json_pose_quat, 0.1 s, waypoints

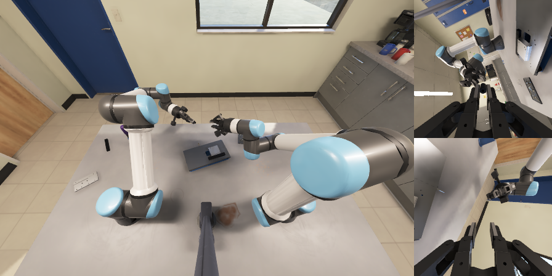R 474 -51 1007, 56 66 -49, 37 33 87, 26. L 544 92 967, -65 -76 3, 26 -26 -93, 12. Camera -86 -1 1616, 60 -1 -80, -1 -100 0
{"right": {"position": [0.474, -0.051, 1.007], "rotation": [0.158, 0.324, 0.801, 0.478], "gripper": 0.026}, "left": {"position": [0.544, 0.092, 0.967], "rotation": [0.119, -0.359, -0.596, 0.708], "gripper": 0.012}}

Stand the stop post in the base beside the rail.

{"right": {"position": [0.490, -0.039, 1.028], "rotation": [0.191, 0.281, 0.772, 0.537], "gripper": 0.027}, "left": {"position": [0.555, 0.050, 0.988], "rotation": [0.250, -0.222, -0.551, 0.765], "gripper": 0.008}}
